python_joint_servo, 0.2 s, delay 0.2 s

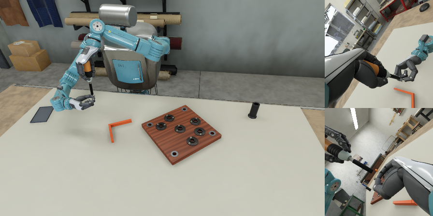R joints 68 22 -44 64 141 -62 9, 597 -24 957, -56 81 16, 82 57 0, 0, tips 18 40 106, 19 53 108, 7 44 64. L joints 120 7 -67 77 64 -93 45, 608 -20 1086, 10 4 -99, -94 33 -8, 21, tips 15 -23 125, 24 -61 125, 6 -57 125. Torso joints 161. Base. Camera 1351 481 1550, -76 -16 -63, -18 98 -3
right.servo_j([1.187, 0.391, -0.772, 1.119, 2.463, -1.089, 0.164])
right.gripper.move(0.000)
right.move_thumb(0.018, 0.040, 0.106)
right.move_index(0.019, 0.053, 0.108)
right.move_middle(0.007, 0.044, 0.064)
left.servo_j([2.100, 0.124, -1.172, 1.348, 1.118, -1.622, 0.792])
left.gripper.move(0.021)
left.move_thumb(0.015, -0.023, 0.125)
left.move_index(0.024, -0.061, 0.125)
left.move_middle(0.006, -0.057, 0.125)
torso.move(0.161)
base.move(0.000, 0.000, 0.000)

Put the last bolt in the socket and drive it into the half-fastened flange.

right.servo_j([1.187, 0.392, -0.772, 1.120, 2.462, -1.089, 0.165])
right.move_thumb(0.018, 0.043, 0.104)
right.move_index(0.019, 0.050, 0.106)
left.servo_j([2.099, 0.121, -1.204, 1.416, 1.058, -1.670, 0.926])
left.gripper.move(0.006)
left.move_thumb(0.016, -0.033, 0.123)
left.move_index(0.023, -0.055, 0.123)
left.move_middle(0.006, -0.053, 0.124)
